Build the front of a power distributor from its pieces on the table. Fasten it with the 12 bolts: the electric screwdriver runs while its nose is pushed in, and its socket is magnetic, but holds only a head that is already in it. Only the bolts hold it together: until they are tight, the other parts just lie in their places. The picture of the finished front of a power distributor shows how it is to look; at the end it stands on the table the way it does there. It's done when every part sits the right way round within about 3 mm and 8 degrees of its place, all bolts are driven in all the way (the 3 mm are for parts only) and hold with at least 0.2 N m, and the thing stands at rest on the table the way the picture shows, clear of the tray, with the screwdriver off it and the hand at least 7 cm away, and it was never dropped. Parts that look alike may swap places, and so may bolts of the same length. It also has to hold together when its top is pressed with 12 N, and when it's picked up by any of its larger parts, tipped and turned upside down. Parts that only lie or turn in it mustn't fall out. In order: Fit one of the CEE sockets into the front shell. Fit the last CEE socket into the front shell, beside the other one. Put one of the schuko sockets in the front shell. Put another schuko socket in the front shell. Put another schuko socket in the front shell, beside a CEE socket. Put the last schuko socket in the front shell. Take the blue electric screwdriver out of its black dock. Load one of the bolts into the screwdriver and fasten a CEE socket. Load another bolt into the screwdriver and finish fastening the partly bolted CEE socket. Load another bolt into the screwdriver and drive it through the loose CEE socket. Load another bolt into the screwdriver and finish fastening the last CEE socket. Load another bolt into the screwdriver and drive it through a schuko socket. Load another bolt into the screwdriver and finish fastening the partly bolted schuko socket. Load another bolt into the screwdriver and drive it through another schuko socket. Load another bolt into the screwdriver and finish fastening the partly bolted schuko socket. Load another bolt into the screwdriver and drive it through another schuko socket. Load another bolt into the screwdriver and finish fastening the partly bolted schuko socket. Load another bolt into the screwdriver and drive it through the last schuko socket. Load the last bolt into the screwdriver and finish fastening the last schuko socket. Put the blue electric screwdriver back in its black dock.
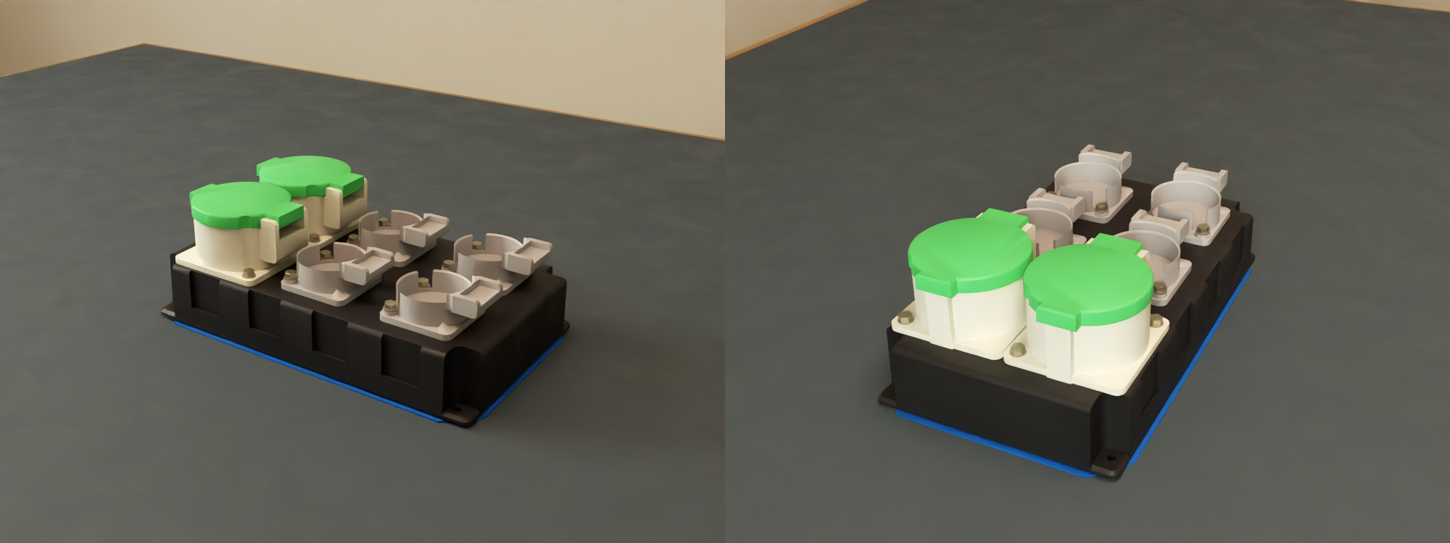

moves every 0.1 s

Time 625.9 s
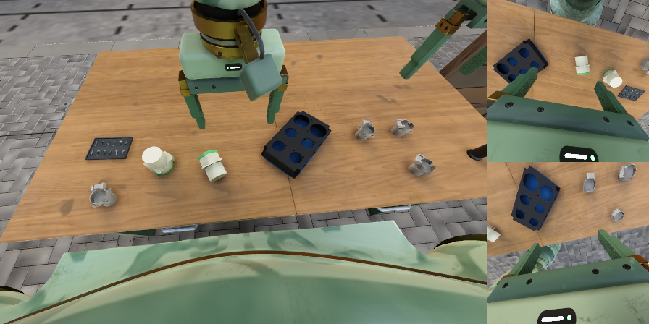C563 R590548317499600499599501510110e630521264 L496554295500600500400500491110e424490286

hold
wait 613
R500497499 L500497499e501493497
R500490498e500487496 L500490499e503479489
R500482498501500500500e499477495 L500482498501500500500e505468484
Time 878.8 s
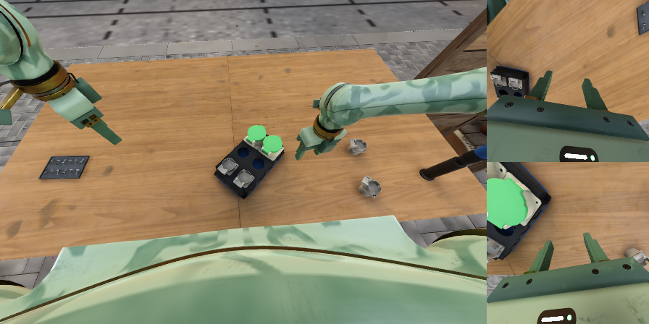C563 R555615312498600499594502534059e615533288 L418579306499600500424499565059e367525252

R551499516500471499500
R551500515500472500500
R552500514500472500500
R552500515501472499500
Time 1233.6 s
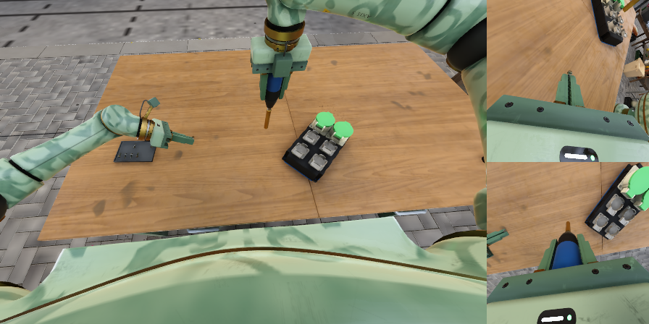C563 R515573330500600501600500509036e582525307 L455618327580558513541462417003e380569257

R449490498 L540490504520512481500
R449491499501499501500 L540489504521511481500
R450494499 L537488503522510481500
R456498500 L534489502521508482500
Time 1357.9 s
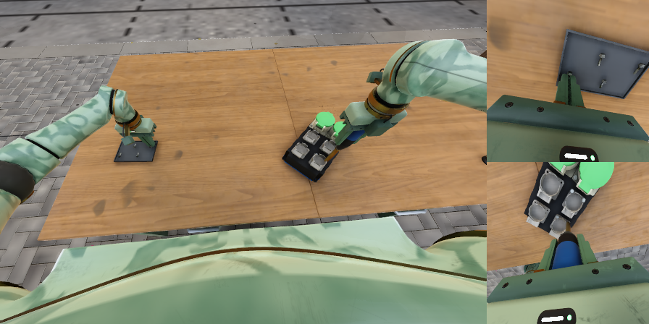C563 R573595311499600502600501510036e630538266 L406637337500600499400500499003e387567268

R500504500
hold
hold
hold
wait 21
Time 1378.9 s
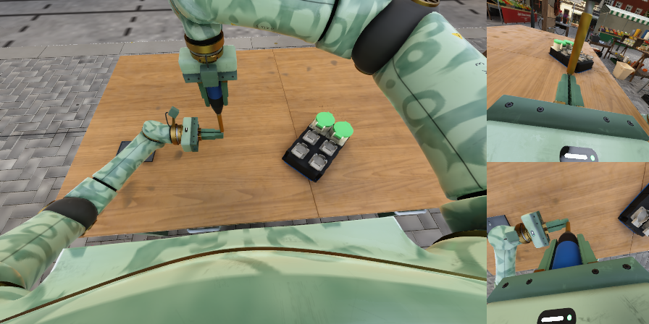C563 R482577329499600503599501510036e552529310 L481612329599511509509500400003e403591257

R501507499
hold
hold
L500496499500500499500
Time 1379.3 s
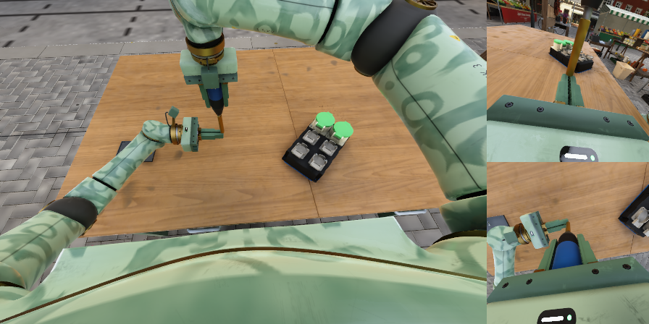C563 R482578329499600503599501510036e552530310 L481612329599511509509501400003e403591257

hold
hold
L501498500
hold
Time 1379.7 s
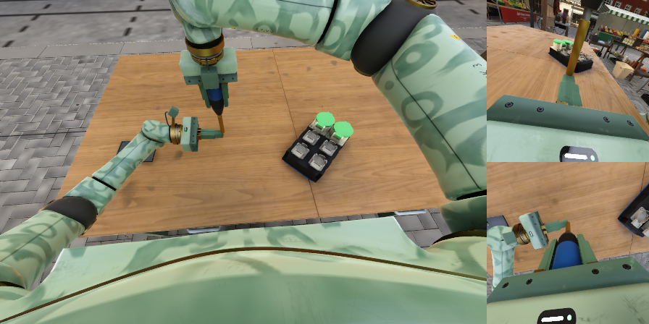C563 R482578329499600503599500510036e552530310 L481612329599511508508501400000e403591257

R500501499
R499498500
R499496500
hold
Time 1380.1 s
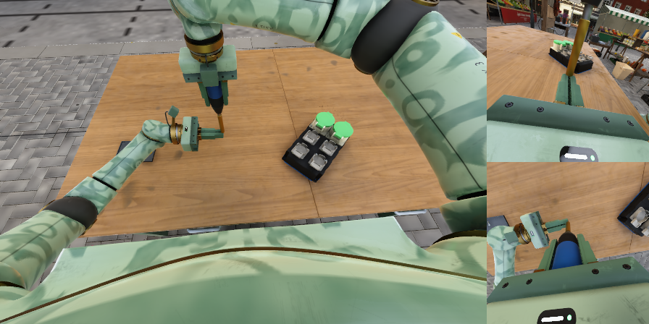C563 R482577329499600502599500510036e551529310 L481611329599511508508500400003e403591257

R499499499
hold
hold
hold
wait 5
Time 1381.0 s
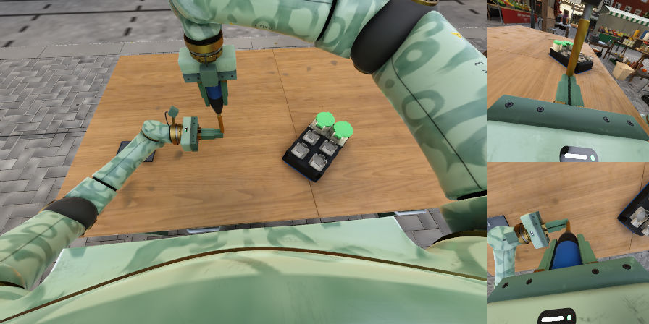C563 R482577329500600502600500510036e551529310 L481611329599511509509500400003e403591257

hold
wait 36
L501499500500500500514
hold
hold
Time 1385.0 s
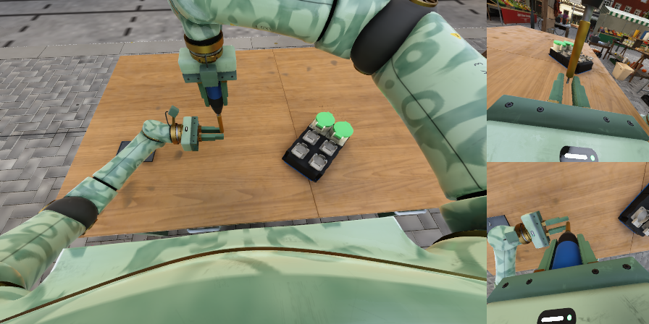C563 R481577329499600502600501510036e551529310 L481611330599510509509500400017e403591257

L500500499
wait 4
L499499499
R500497499 L495499499
R501496499 L489499499498500500500
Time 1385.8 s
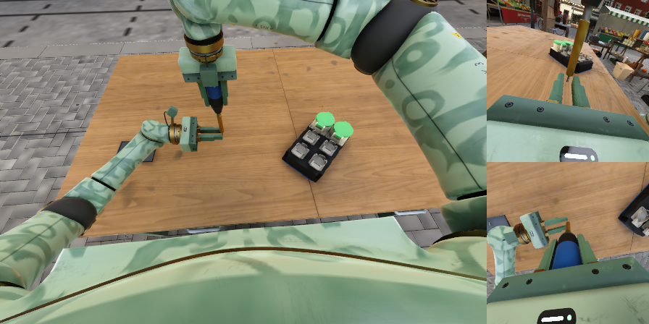C563 R481577329499600502600501510036e551529310 L480611329599511509509500400017e403591257

R502493500 L479500499492498501500
R505491501 L471501499485495503500
R509490501 L471503499477493505500
R513490501 L475503501469491506500
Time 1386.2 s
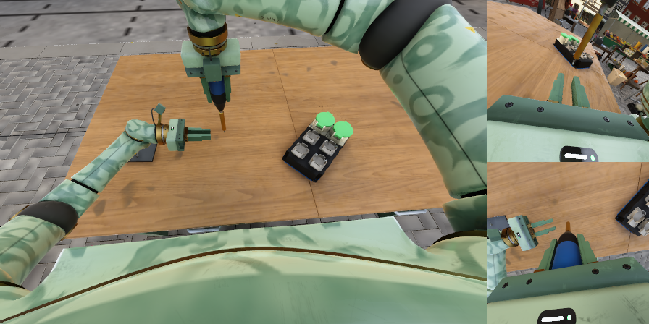C563 R484574329499600502600501510036e553527311 L469612329597518513517475405017e396588254

R518492502 L478503502466490506500
R521494502 L478504502465490507500
R524498503 L478504502465489506500
R525501504e522506500 L478504502465488506500
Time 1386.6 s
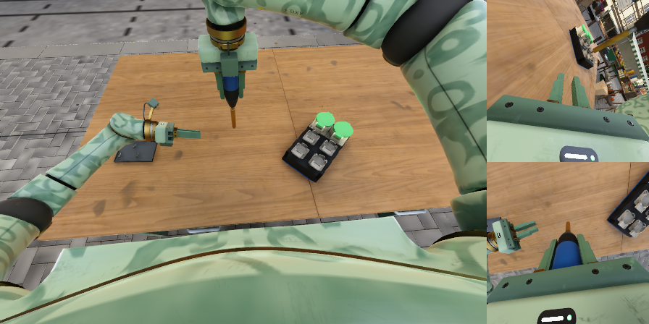C563 R493573331499600503600501510036e561526311 L459614329593534515534435433017e388581254

R526501504 L478504502466486505500
R526500503 L477504502467483505500
R526499503 L477504502468480504500
R526500503499500499500 L477504503469478503500
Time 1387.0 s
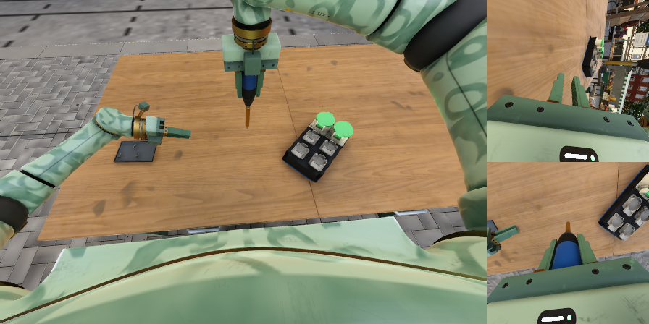C563 R504573332499600502600501510036e571528310 L450615330586547518550416481017e382575253

R526501504 L477504504471477503500
R527501505 L475504505473475503500e489490492
R527501505 L476504503474473504500
R527502504 L478505502474473504496
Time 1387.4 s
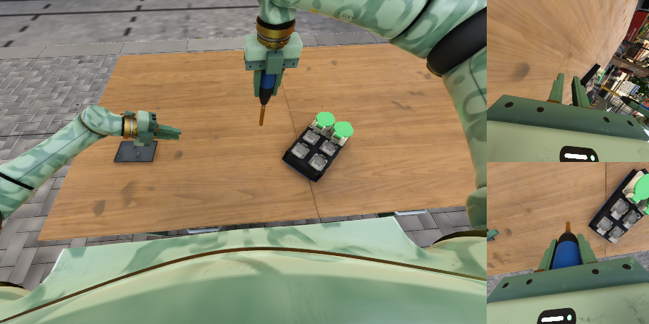C563 R515574335499600502600501510036e581529308 L440616332575560528551421534017e378570251

R527502503 L478504503474472503500
R527501504e521507493 L477504503475472503495
R526500504 L476504502475473504500
R526500505 L477503501474473504500
